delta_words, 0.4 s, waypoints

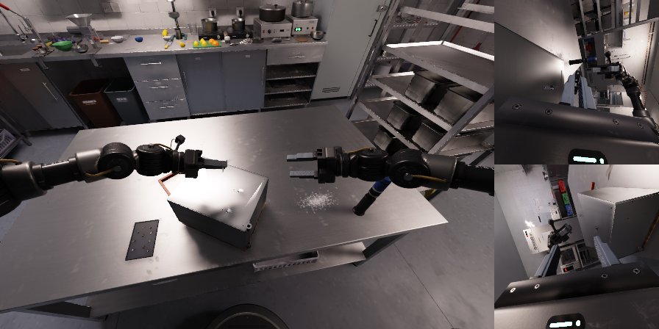R 141 430 394, -94 28 22, 28 96 -3, 64. L -81 448 417, 92 33 21, 39 -84 -38, 9. Base. Camera 1502, 0 73 68, 100 0 0

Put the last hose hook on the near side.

R right 86 down 6 away 2 tipnear 2 ccw 2 tipright 22 L left 37 down 14 near 7 tipaway 18 cw 13 tipleft 23 close 9 B500500499
